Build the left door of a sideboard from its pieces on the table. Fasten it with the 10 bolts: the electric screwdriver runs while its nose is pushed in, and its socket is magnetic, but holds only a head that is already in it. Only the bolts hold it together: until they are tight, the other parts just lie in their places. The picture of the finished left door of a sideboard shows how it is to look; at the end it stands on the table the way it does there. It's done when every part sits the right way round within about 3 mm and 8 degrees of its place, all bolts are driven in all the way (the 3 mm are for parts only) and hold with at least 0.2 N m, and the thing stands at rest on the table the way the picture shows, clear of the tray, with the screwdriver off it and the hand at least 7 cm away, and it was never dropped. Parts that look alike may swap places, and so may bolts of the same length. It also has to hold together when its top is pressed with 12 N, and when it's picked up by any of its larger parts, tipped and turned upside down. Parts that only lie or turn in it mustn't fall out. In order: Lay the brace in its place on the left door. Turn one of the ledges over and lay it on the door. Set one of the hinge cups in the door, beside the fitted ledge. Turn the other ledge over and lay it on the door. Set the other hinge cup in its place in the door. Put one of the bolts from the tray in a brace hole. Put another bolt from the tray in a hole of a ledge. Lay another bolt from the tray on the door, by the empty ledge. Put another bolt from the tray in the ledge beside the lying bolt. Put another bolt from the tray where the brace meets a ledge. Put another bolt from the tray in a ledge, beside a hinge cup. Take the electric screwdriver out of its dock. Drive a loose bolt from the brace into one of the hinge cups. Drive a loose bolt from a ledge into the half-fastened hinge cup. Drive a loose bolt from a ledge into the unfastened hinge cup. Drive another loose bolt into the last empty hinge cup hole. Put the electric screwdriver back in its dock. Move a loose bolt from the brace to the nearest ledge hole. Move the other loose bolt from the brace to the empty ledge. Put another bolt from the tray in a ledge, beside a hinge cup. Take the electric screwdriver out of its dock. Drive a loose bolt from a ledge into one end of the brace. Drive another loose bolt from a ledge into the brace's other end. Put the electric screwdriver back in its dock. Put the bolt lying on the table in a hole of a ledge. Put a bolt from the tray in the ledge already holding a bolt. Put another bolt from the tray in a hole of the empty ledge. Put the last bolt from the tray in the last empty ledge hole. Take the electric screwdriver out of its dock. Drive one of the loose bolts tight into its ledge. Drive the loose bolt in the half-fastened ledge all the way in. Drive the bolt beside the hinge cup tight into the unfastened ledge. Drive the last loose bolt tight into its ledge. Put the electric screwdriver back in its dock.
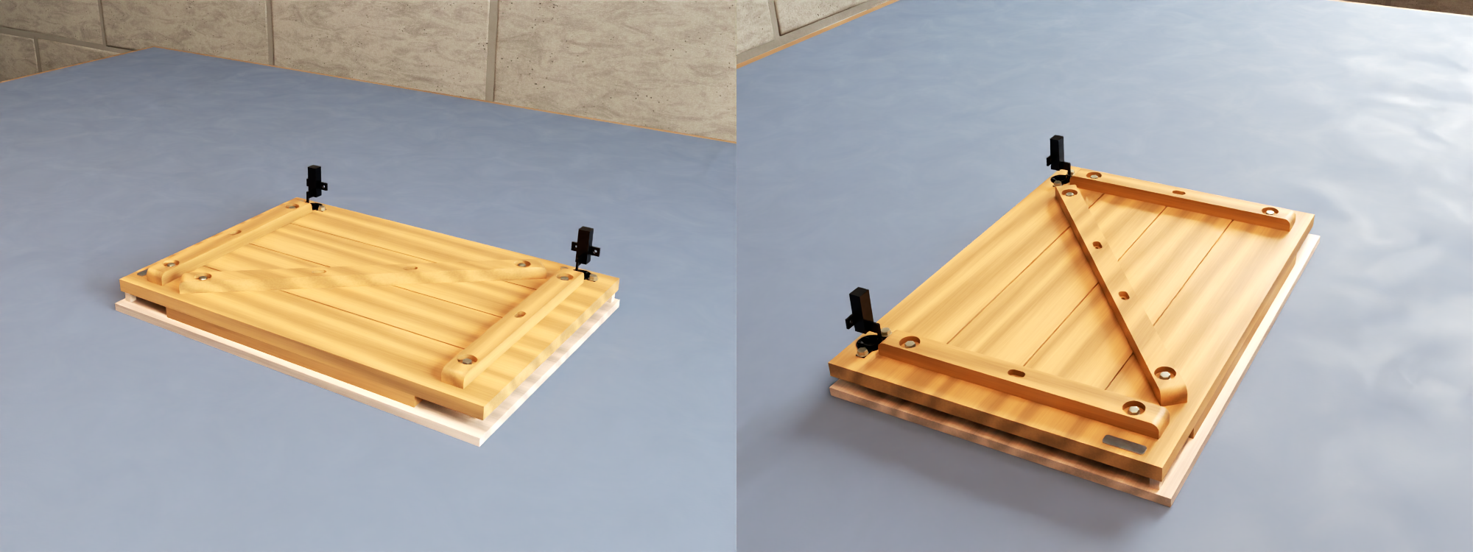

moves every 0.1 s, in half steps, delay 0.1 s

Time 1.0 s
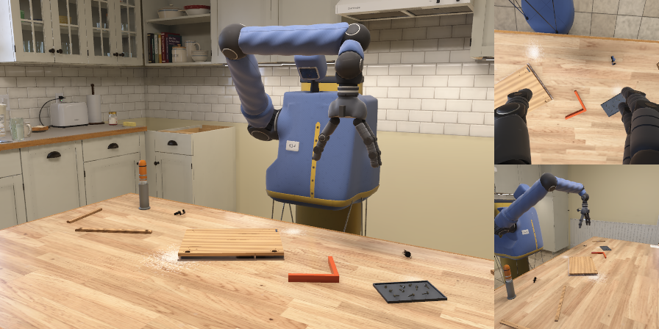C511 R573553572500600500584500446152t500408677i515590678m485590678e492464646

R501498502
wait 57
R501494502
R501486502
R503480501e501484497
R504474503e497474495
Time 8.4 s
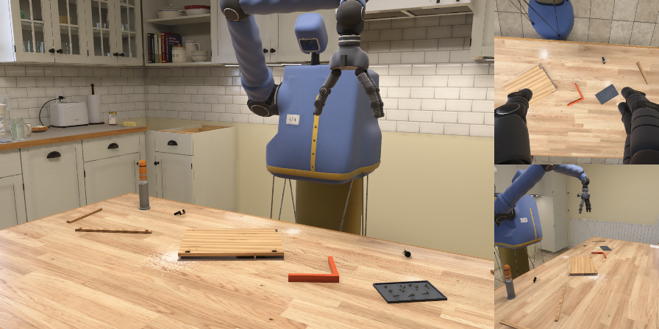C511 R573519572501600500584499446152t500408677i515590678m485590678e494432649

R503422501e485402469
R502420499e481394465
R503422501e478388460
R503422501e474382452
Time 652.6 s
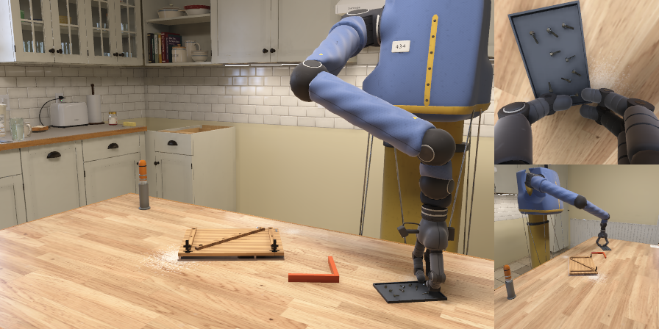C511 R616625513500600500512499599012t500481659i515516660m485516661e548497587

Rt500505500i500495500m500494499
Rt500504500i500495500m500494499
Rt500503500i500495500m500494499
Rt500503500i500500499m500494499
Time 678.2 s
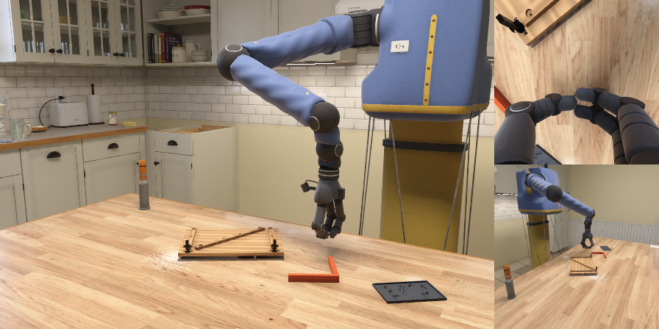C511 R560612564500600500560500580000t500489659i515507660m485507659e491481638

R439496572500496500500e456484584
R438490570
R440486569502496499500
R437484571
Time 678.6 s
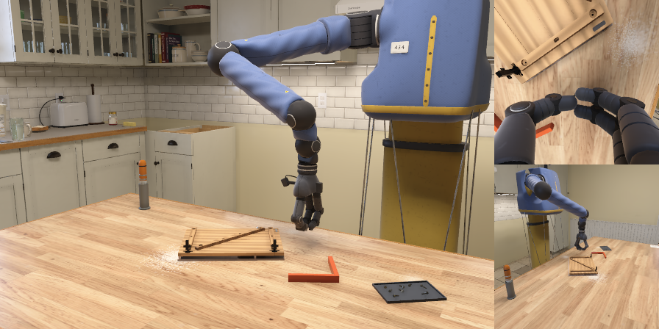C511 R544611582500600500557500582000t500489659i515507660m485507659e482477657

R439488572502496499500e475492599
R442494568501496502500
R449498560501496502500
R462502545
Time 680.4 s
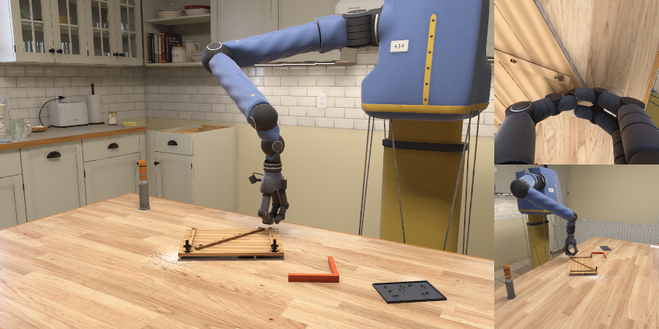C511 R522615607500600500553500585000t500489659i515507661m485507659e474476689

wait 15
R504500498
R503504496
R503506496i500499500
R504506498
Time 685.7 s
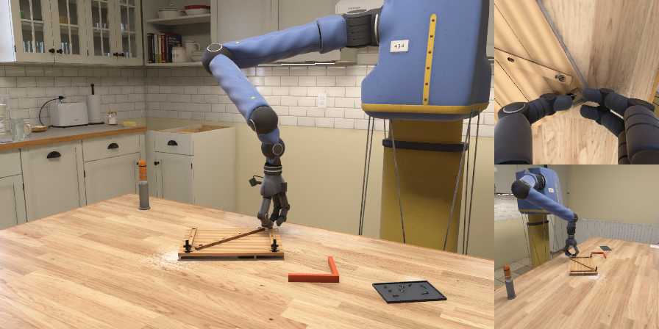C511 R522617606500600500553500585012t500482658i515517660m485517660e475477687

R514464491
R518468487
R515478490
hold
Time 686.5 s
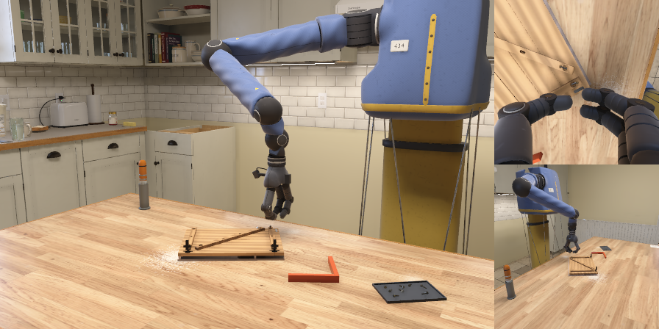C511 R525609604500600500553500585012t500482658i515517660m485517660e474474685

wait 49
R505494497
R512488492
R522484481500498500500
R535490467500492500500
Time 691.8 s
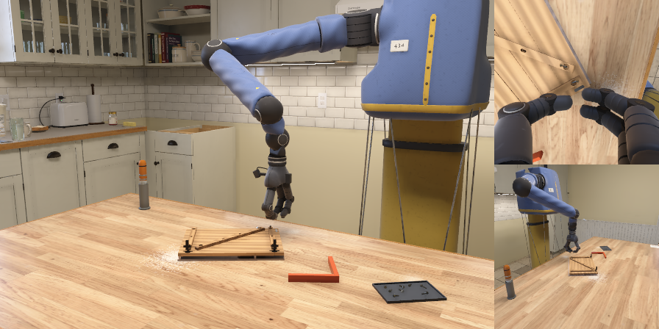C511 R525609603500600500553500585012t500482658i515517660m485517660e474474684

R550498456500486500500
R560502444500484500500e517510421
R567500436500482500500
R568500434501482502500
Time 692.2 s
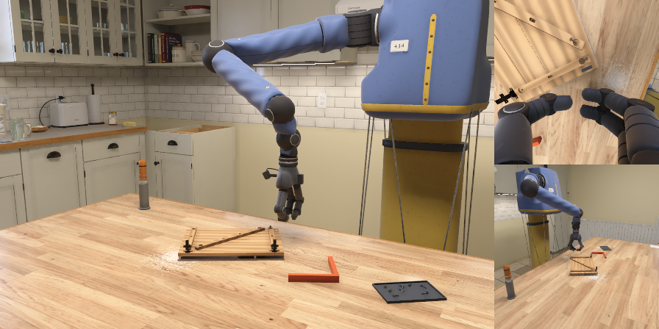C511 R535608593501600500545500589012t500482658i515517660m485517660e477475671

R567502432500484500500
R570508435500484500500
R574508437498482501500e540514414
R572506438498482501500
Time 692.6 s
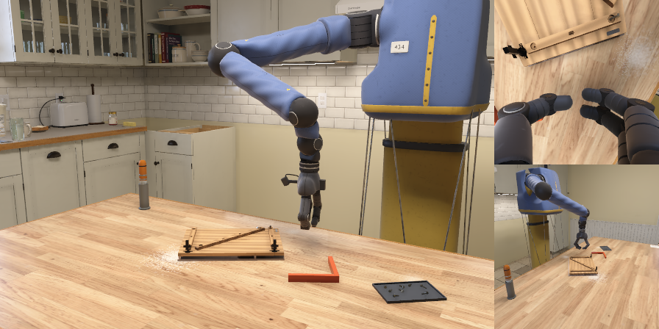C511 R548609580501600501535499594012t500482658i515517660m485517660e484479651

R570504437500482500500
R567508441500482500500
R566508439498484501500
R569510435498484501500
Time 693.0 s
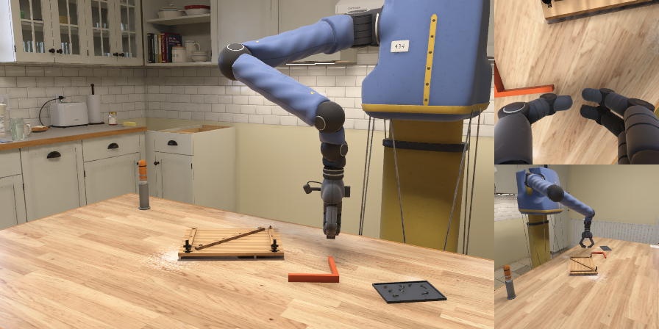C511 R565612564500600501520499598012t500482658i515517660m485517660e494482632

R570510430500484500500e558512423
R572508429500482500500
R571506432498482501500
R569506435498484501500
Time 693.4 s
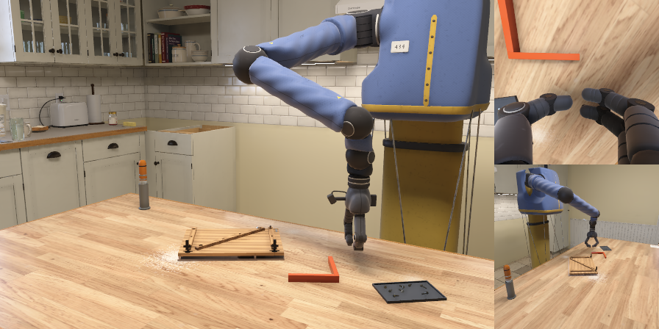C511 R580614549500600501507499600012t500482658i515517660m485517660e508485615

R569508435498484501500
R569510435498482501500
R569510435498482501500e571506441
R568508434497482499500
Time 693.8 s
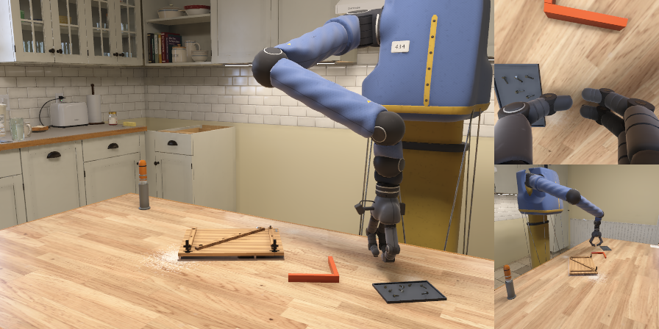C511 R593616536500600501495499600012t500482658i515517660m485517660e523487600

R570506435497484499500
R569506440498486501500
R560504449498486501500
R545502460498488501500
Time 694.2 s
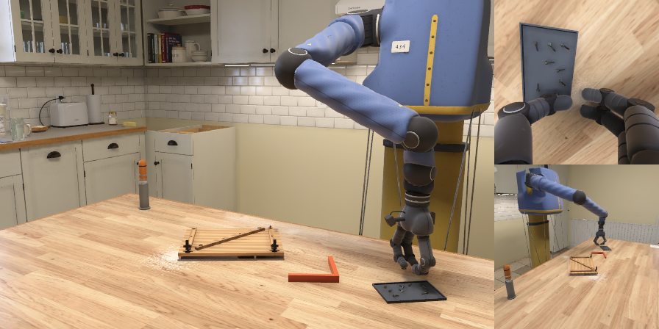C511 R610619520500600501481499598012t500482658i515517660m485517660e540488588

R528500475498494501500
R513498489
hold
hold
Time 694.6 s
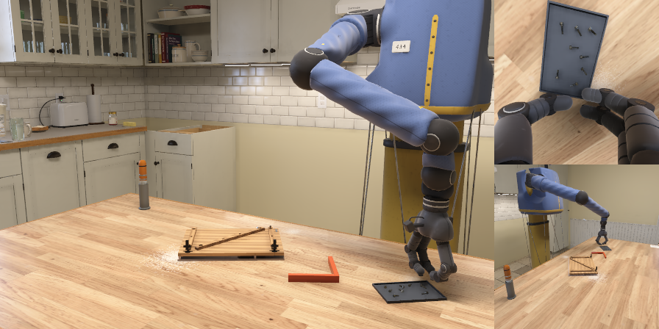C511 R616620514499600501476499597012t500482658i515517660m485517660e548488584

hold
hold
hold
hold
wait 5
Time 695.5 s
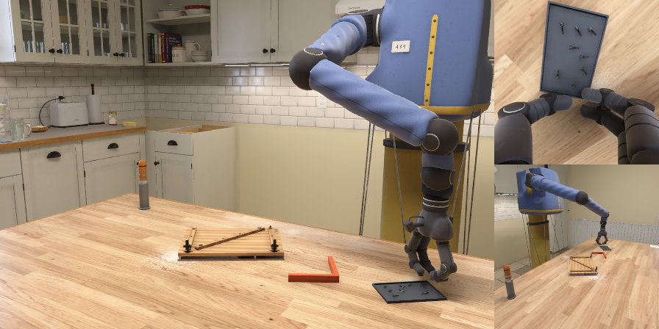C511 R616620514500600500476500597012t500482658i515517660m485517660e547488584

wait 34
R495502498500496500500
R484510494500492500500
R484516494500492500500
R492516497
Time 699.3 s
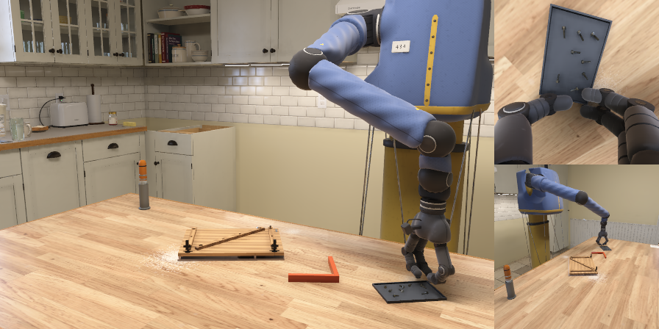C511 R614621513500600500472500596012t500482658i515517660m485517660e547488584

R497510499
hold
hold
hold
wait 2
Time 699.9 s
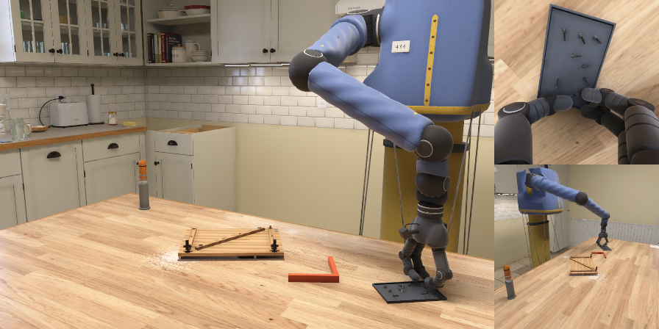C511 R613624513500600500471500596012t500482658i515517660m485517660e547490584

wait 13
R501498502
R500498504
R499500503
hold
R503500501
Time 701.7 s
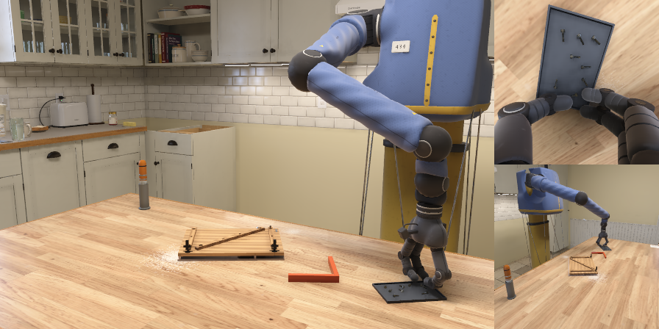C511 R612624513500600500471500596012t500482658i515517660m485517660e547490585

R503500501
R503502501
hold
hold
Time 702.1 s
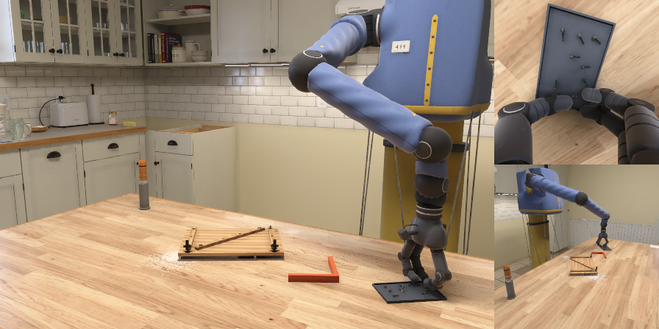C511 R612625513500600500471500596012t500482658i515517660m485517660e547490585

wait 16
Rt500503501i500497500m500497500
Rt500505501i500495500m500495500
Rt500505500i500495500m500495500
Rt500505500i500495500m500495500
Rt500504500i500495500m500495500
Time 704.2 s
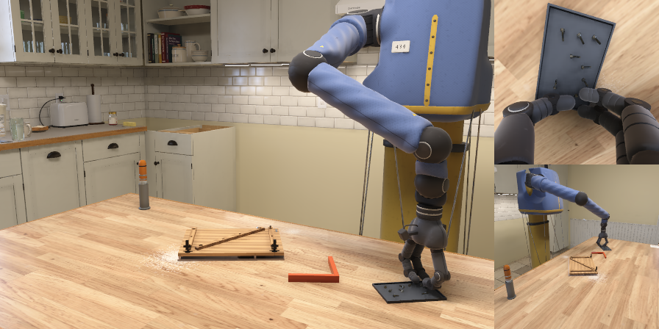C511 R612625513500600500471500596003t500487659i515513660m485512660e547490585

Rt500504500i500495500m500495500
Rt500500499i500499499m500499499
Rt500502498i500498498m500498498
Rt500503497i500497498m500497498
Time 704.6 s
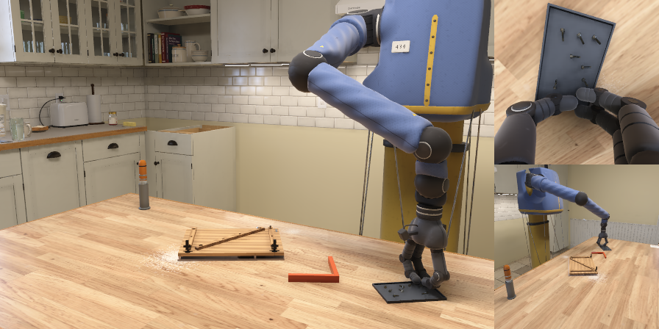C511 R612624513500600500471500596000t500490659i515509660m485508660e547490585

Rt500503498
hold
hold
hold
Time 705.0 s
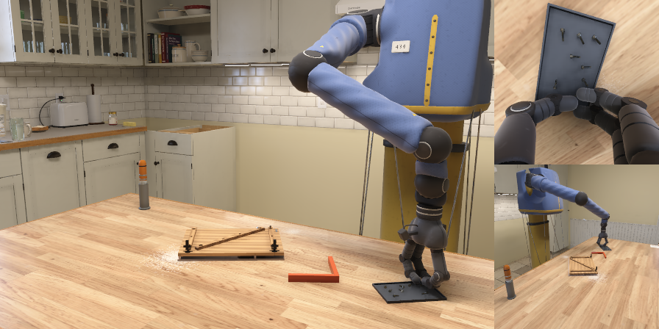C511 R612625513500600500471500596000t500490658i515509660m485505659e547490585

hold
R501496502t500502499
R501490502t500501500i500497499m500500501
R503484501
R502482499i500498499m500501501
R502484499
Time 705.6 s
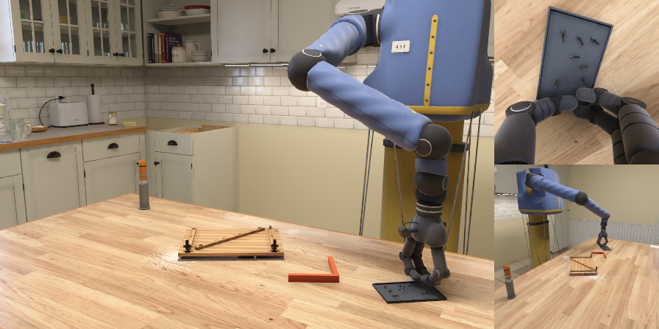C511 R612622513500600500471500596000t500490658i515508660m485506659e546489585

hold
hold
hold
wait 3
Rt500501500
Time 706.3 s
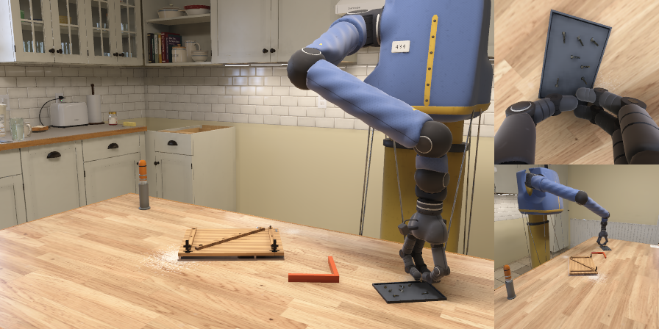C511 R612621513500600500471500596000t500490658i515508660m485506660e546488585

hold
hold
hold
R499492503
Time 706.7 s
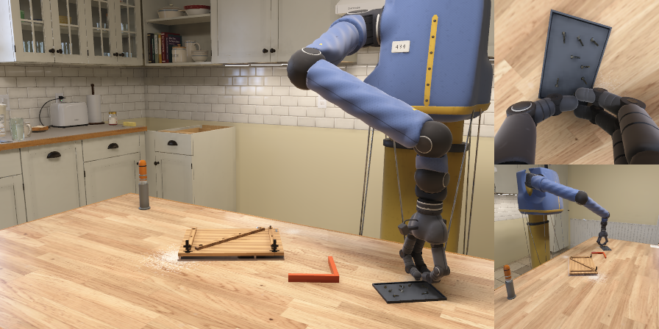C511 R612621513500600500471500596000t500491658i515507659m485506660e546488585

R494480505
R483470511
R468470520500502500500
R452472530500506500500
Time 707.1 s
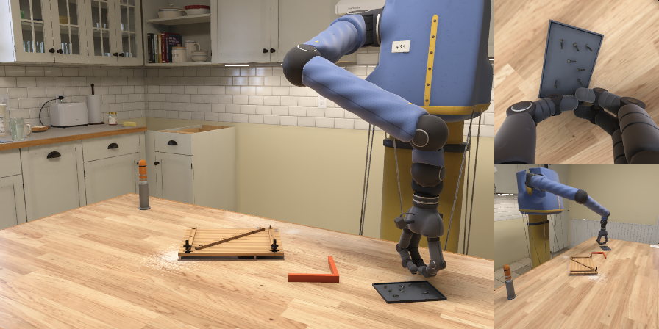C511 R609617514500600500472500596000t500491658i515507659m485506660e543486586

R439470539500510500500e435478536
R429466546502512499500
R428466548502510499500
R429468550502510499500
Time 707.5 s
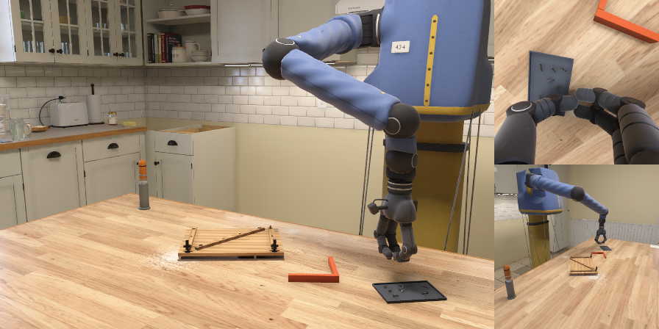C511 R595610523500600500479500598000t500491658i515507659m485506660e528481594

R427468551502512499500
R424474550502510499500
R421480552501510502500
R418486551501510502500e441482562
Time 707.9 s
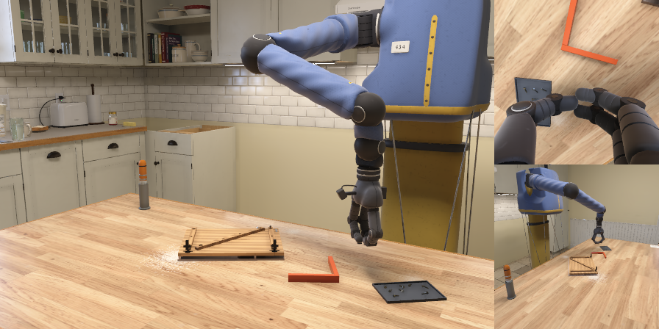C511 R578605534500600500486500599000t500491658i515507659m485506660e512476607

R419488548502510499500
R420492546502510499500
R421496547501510502500
R422496549501510502500
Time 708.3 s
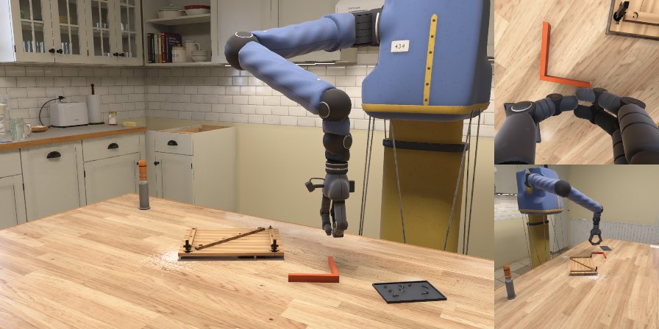C511 R561603544500600500493500600000t500491658i515507659m485506660e499473621

R423496551502512499500
R423498551500512500500e458490569
R420500550500510500500
R420498550501510502500
